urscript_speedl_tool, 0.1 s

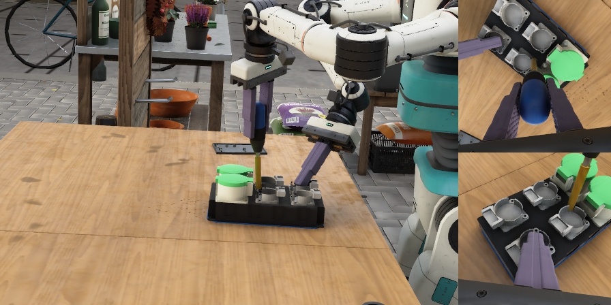R 196 536 1660, -49 70 -51, -72 0 69, 0. L 83 405 1620, 3 97 22, -69 18 -71, 36. Base. Camera 1363, 2 27 96, 100 -6 0

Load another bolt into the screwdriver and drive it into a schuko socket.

speedl(in_tool([0.000, 0.000, 0.000, 0.00, 0.00, 0.00]), a=5) # right
rq_move(255) # right
speedl(in_tool([-0.012, 0.010, 0.003, 0.07, 0.05, 0.00]), a=5) # left
rq_move(203) # left
set_base([0.000, 0.000, 0.00])
